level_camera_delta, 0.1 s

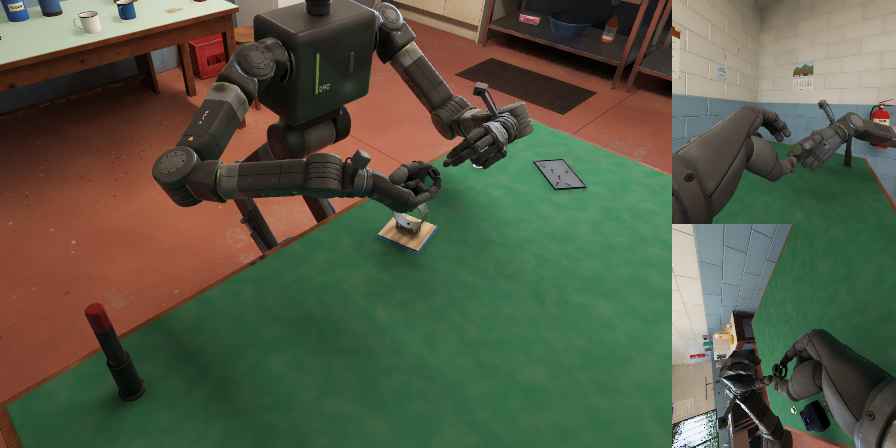R 189 557 820, 77 -11 63, 54 64 -55, 8, tips 16 31 124, 15 65 125, 6 44 67, -10 42 60, -21 40 54. L 233 538 844, -81 42 -41, -3 67 74, 33, tips 15 -23 124, 23 -71 125, 6 -71 125, -10 -40 66, -21 -39 60. Base. Camera 835, 0 64 77, 100 0 0

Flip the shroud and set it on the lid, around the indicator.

R502499501501500499492t501504499i500496499m500500500r500500500l500500500 L498501499500500500501t501500500i500500500m500500500r500500500l500500500 B500500500
